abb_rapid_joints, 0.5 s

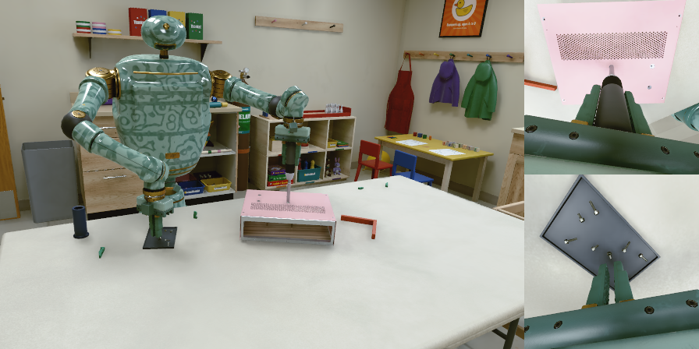R joints 76 26 -99 73 -126 80 -97, 522 -161 34, 1 0 -100, 81 59 1, 9. L joints 78 34 -57 68 115 -132 30, 590 290 249, 1 0 -100, -71 -71 0, 33. Torso joints 346. Base. Camera 1681 -419 600, -84 46 -30, 47 88 4
T_ROB_R: MoveAbsJ [76.1,25.8,-99.2,73.0,-126.1,80.0,-96.8], vmax, fine, tool0;
T_ROB_R: g_MoveTo 8.8;
T_ROB_L: MoveAbsJ [78.3,33.6,-56.5,68.1,114.8,-131.6,29.9], vmax, fine, tool0;
T_ROB_L: g_MoveTo 32.8;
Set_torso [345.5];
Set_base [0.0,0.0,0.0];

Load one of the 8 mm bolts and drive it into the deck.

T_ROB_R: g_MoveTo 9.4;
T_ROB_L: MoveAbsJ [77.8,33.6,-56.3,68.3,114.0,-130.9,29.4], vmax, fine, tool0;
T_ROB_L: g_MoveTo 0.1;
Set_base [0.0,0.1,0.0];
